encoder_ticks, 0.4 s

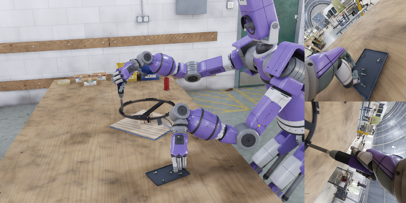R joints 94 31 -33 66 70 -46 -98, 791 -227 266, 91 -16 -39, 16 99 -4, 0, tips 66 95 79, 21 40 86, 5 32 75, -11 26 59. L joints 61 0 -8 89 -36 -111 70, 557 246 21, 0 0 -100, -20 -98 0, 4, tips 17 -33 106, 18 -61 108, 6 -44 74, -10 -41 66. Torso joints 361. Base. Camera 765 1236 646, -12 -94 -32, -99 14 -4
3123,2404,1672,2795,2841,1521,932,0,66,95,79,21,40,86,5,32,75,-11,26,59,2738,2042,1958,3060,1638,787,2850,4,17,-33,106,18,-61,108,6,-44,74,-10,-41,66,361,0,0,2048

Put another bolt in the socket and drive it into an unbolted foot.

3123,2404,1671,2797,2839,1517,937,0,64,96,80,21,39,79,6,34,66,-11,30,54,2738,2042,1958,3059,1638,787,2850,4,18,-33,106,18,-60,107,6,-44,74,-10,-41,66,361,0,0,2048
